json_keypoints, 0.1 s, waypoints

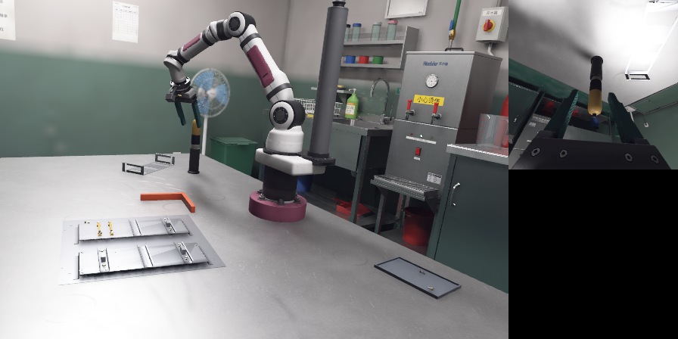R 76 -465 201, -42 -25 -87, 52 -86 -1, 58. Camera 711 862 376, -57 -79 -22, -82 56 10
{"arm": {"points": [126.7, -435.1, 305.2, 55.7, -431.4, 200.9, 95.9, -498.0, 200.2]}}

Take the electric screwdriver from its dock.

{"arm": {"points": [117.6, -445.7, 295.6, 46.1, -443.1, 191.8, 86.1, -509.7, 191.6]}}
